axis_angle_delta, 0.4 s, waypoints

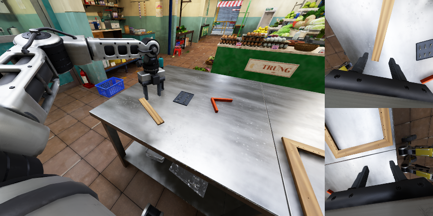R 392 -269 931, 1 0 -100, -100 6 -1, 58. L 506 288 891, 0 0 -100, 84 -54 0, 58. Base. Head 27 39. Camera 116 39 1185, 69 35 -63, 45 -89 0

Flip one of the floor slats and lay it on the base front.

right position: 0.0 0.0 0.0; rotation: -0.77 0.21 0.61 0.2
left position: 2.9 5.1 -9.7; rotation: 0.03 0.14 0.99 0.6
